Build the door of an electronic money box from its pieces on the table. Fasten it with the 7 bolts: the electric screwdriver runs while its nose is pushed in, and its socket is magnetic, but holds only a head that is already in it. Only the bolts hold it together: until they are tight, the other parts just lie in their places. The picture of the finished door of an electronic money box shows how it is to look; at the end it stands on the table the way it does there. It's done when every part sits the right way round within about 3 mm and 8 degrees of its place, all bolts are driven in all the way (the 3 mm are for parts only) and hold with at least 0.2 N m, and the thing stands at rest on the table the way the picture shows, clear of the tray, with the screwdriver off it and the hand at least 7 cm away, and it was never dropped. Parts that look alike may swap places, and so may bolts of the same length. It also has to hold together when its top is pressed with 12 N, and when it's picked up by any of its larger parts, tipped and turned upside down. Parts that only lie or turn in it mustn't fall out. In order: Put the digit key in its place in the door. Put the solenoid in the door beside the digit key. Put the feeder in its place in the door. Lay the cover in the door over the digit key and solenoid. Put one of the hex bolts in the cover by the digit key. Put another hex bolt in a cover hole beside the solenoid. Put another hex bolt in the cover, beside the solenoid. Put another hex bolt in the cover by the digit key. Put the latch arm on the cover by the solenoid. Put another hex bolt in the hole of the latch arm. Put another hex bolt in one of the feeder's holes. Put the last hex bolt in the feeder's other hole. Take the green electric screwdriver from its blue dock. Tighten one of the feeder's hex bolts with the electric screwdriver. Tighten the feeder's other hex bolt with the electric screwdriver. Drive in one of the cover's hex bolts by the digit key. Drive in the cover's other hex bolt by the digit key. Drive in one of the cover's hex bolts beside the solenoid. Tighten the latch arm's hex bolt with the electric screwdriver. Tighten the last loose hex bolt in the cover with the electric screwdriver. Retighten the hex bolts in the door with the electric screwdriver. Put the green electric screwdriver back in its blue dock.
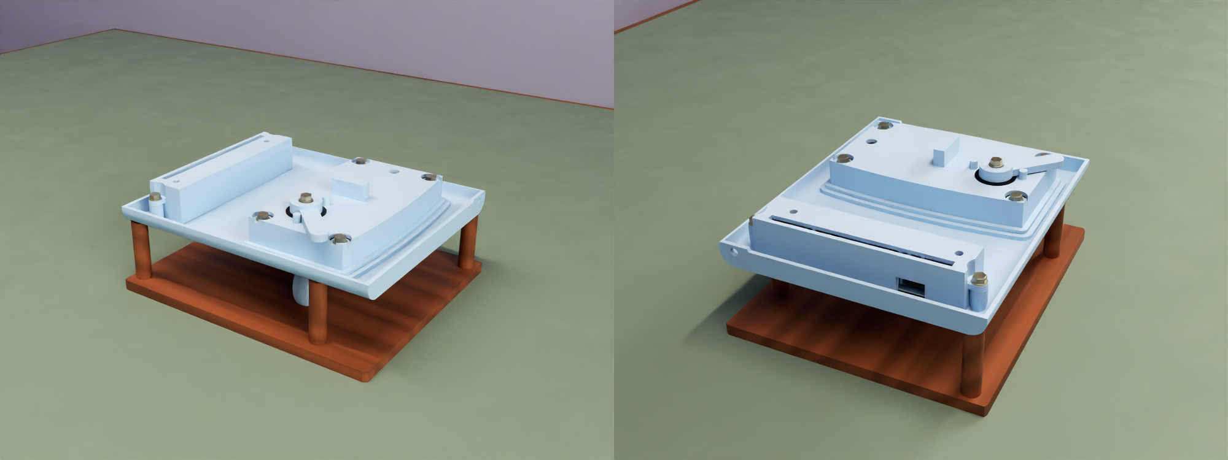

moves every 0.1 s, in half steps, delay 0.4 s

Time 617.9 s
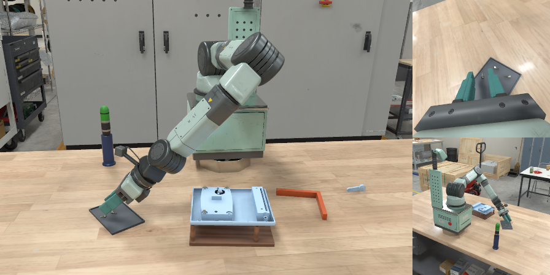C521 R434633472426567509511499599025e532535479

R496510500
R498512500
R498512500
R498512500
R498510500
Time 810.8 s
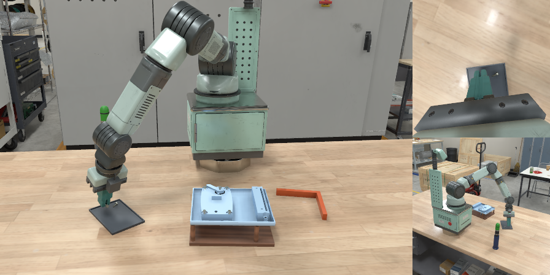C521 R429636483475593528573500568003e490517484

R500510500500498500500
R502508500
R500506502
hold
hold
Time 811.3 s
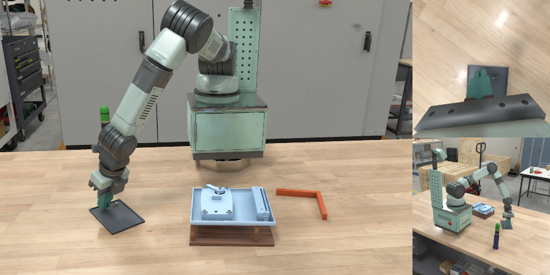C521 R429639483471593523561500579003e489517484

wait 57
R500500500500500500514
R500500500500500500507
hold
hold
hold
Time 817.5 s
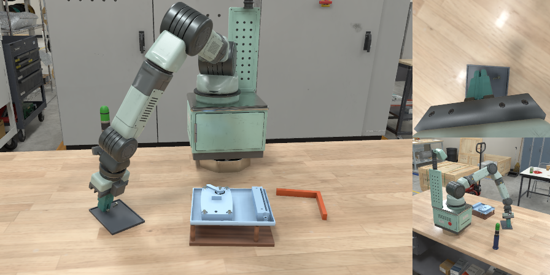C521 R429640483471593523561500579003e489517484

R500498500
R500494500
R502488500502500502500
R502484500504500504503
R502482498507500509500
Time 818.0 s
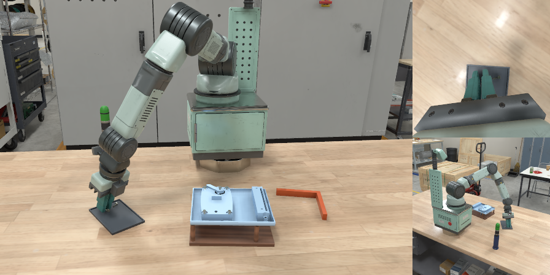C521 R429640483471593523561500579010e489517484

R502480498511500513508
R509484495516500520500e585538475
R511488493519500524505
R513490491521500528500
R511490491521500528505
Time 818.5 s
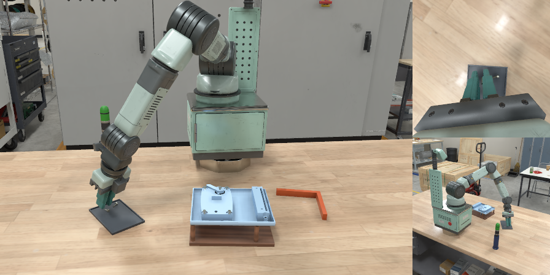C521 R430636483467591526561500579018e493517483

R513492489523500529500
R511492489521500528503
R511492489517498526500
R509492491514498520500
R507496495511500513500
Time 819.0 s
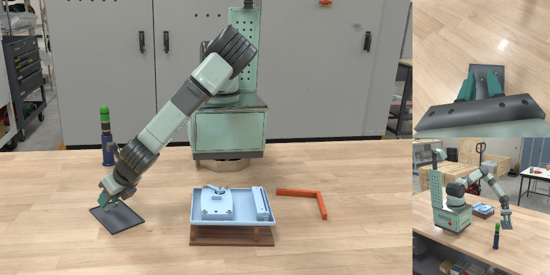C521 R433633481448575541561499579028e516530478

R502498496509500509500
R502498498
R500500498502500502504
R500500500
hold
